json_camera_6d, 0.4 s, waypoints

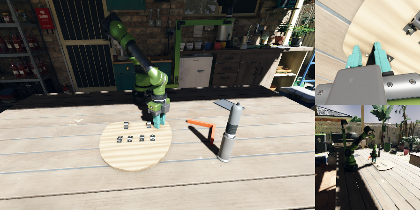R 9 89 684, 2 89 46, -66 35 -66, 28. Camera 422, -2 -88 -47
{"arm": {"position": [0.009, 0.089, 0.684], "rotation": [0.749, 0.294, -0.594, -0.663, 0.355, -0.660], "gripper": 0.028}}

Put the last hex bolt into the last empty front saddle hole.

{"arm": {"position": [0.008, 0.083, 0.683], "rotation": [0.775, 0.307, -0.553, -0.632, 0.366, -0.683], "gripper": 0.031}}
